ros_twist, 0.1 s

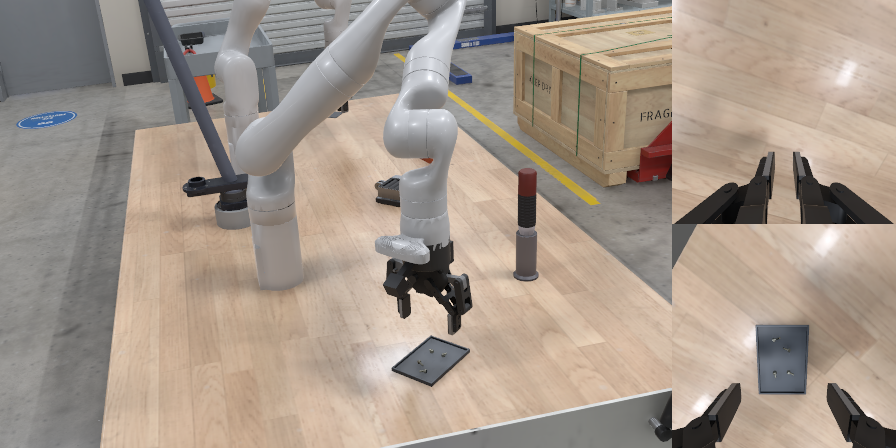R 259 -694 82, 0 0 -100, -62 78 0, 85. L 369 504 106, 0 -1 -100, 33 -94 1, 20. Camera -45 -1741 753, 14 90 -41, 98 -20 -9

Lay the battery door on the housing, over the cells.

right_twist: {linear: {x: 0.000, y: 0.000, z: 0.000}, angular: {x: 0.00, y: 0.00, z: 0.00}}
right_gripper: {position: 0.085}
left_twist: {linear: {x: -0.001, y: 0.213, z: 0.001}, angular: {x: -0.02, y: 0.00, z: 0.51}}
left_gripper: {position: 0.020}
